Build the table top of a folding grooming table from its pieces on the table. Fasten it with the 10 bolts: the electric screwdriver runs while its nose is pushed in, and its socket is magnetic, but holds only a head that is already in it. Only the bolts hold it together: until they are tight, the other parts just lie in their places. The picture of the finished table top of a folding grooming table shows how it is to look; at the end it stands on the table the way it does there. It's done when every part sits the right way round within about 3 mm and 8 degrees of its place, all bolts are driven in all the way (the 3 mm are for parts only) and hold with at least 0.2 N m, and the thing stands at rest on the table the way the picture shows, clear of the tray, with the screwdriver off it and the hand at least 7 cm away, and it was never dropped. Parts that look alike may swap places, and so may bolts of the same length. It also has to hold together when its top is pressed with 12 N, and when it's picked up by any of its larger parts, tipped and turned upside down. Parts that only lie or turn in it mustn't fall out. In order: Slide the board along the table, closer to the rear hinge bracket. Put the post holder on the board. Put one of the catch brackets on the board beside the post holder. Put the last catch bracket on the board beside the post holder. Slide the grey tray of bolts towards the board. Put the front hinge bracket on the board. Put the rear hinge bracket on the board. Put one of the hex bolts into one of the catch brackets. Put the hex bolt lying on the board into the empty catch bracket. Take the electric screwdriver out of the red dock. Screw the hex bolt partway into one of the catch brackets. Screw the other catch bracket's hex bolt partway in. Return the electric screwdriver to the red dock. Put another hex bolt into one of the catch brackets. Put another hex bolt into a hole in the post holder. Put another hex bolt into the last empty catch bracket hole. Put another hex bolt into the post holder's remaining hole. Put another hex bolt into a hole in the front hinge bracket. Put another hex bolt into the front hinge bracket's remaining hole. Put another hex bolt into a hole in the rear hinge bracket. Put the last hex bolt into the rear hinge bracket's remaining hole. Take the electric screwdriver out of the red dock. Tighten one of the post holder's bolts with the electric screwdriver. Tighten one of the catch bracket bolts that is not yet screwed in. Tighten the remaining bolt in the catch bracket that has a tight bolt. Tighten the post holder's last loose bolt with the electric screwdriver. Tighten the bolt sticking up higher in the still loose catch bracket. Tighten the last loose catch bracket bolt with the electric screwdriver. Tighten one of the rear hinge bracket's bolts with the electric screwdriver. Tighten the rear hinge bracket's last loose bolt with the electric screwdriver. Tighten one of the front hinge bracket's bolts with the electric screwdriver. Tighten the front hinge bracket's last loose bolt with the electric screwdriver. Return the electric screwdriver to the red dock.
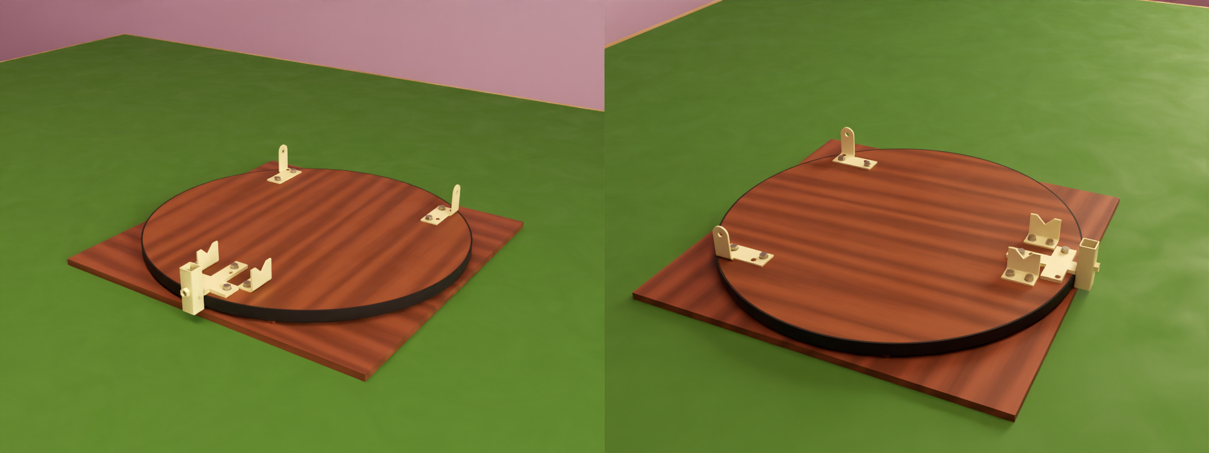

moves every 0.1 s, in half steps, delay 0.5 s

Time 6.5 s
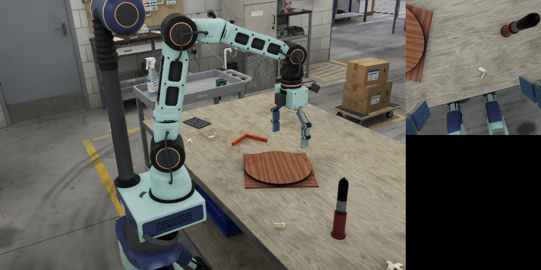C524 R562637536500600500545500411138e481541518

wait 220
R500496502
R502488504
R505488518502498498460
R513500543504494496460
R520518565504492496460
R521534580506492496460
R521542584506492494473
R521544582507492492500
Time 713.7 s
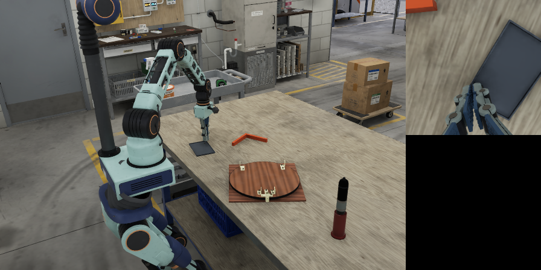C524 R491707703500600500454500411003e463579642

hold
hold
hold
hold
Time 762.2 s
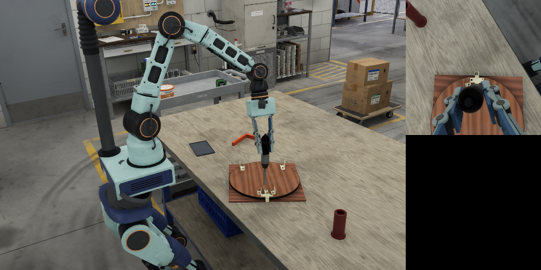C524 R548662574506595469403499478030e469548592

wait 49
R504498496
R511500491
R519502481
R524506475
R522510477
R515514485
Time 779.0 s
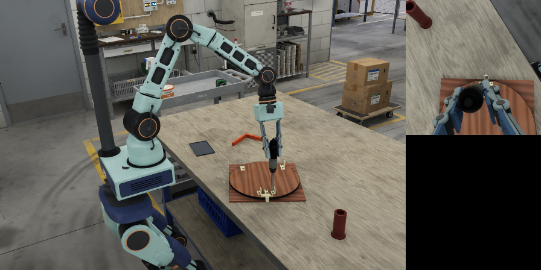C524 R555665571507595470402500478030e476551594

hold
hold
hold
hold
hold
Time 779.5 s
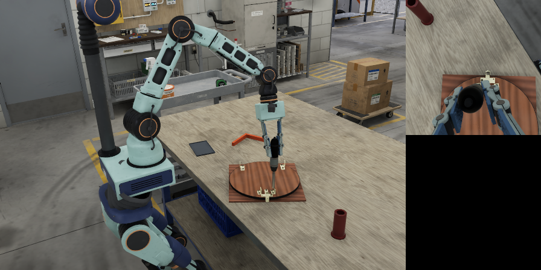C524 R557666573506595469402500478030e477552595

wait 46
R498498502
R495498510
R495504512
R497514508
R498518504
R500512502
R500504502
R500502500
hold
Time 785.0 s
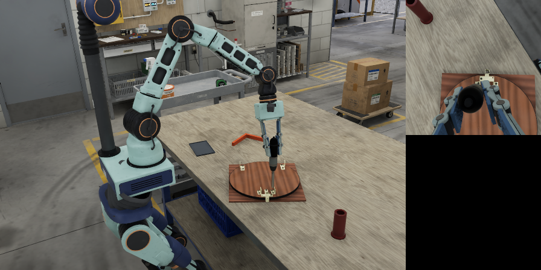C524 R556666575507595469402500478030e477552596

hold
hold
hold
hold
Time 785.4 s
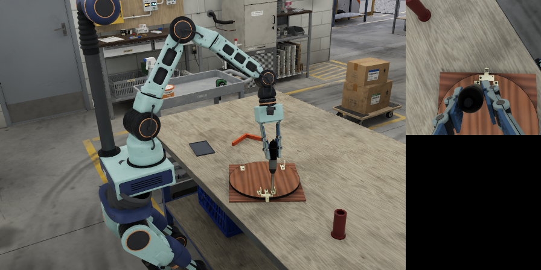C524 R556669575506595469402499478030e478553597

hold
hold
hold
hold
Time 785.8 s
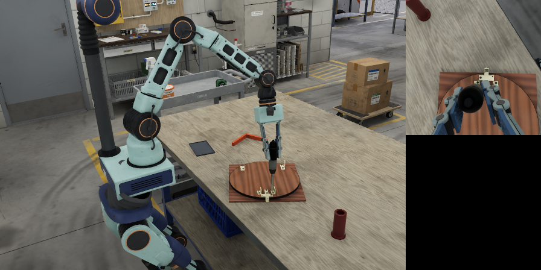C524 R556670575506595470402499478030e478553597

hold
hold
R500500500
hold
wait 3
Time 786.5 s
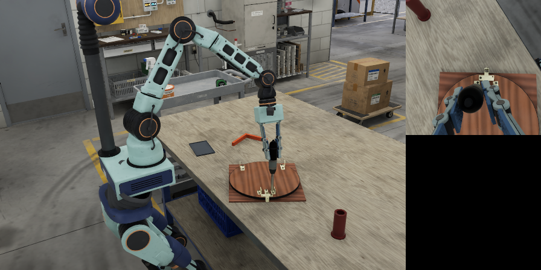C524 R556670575506595470402499478030e478553597

hold
hold
hold
hold
